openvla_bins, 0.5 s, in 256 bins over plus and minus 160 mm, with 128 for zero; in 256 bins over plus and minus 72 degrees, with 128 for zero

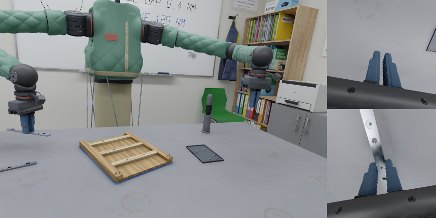R -530 81 788, -7 97 22, -19 21 -96, 15. L 398 -20 895, -7 97 23, -96 -1 -27, 7. Camera 362, 7 -97 -23

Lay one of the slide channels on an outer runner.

217 121 142 123 205 146 0 128 129 127 128 128 128 20
